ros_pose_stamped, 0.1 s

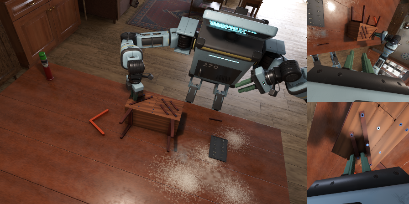R 479 -413 164, 0 -1 -100, 68 74 -1, 18. L 433 84 378, 0 -70 -71, 0 -71 70, 24. Base. Camera 1270 -135 1019, -67 -14 -73, -30 95 9
right_pose: {position: {x: 0.4786, y: -0.4133, z: 0.1639}, orientation: {x: 0.363, y: 0.932, z: -0.004, w: 0.000}}
right_gripper: {position: 0.0182}
left_pose: {position: {x: 0.4328, y: 0.0843, z: 0.3779}, orientation: {x: 0.925, y: 0.000, z: 0.002, w: 0.380}}
left_gripper: {position: 0.0237}
base: {forward: 0.0000, left: 0.0000, turn_left: 0.000}

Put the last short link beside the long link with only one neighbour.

right_pose: {position: {x: 0.4792, y: -0.4142, z: 0.1659}, orientation: {x: 0.364, y: 0.932, z: -0.004, w: 0.000}}
left_pose: {position: {x: 0.4313, y: 0.0838, z: 0.3740}, orientation: {x: 0.927, y: -0.007, z: 0.007, w: 0.376}}
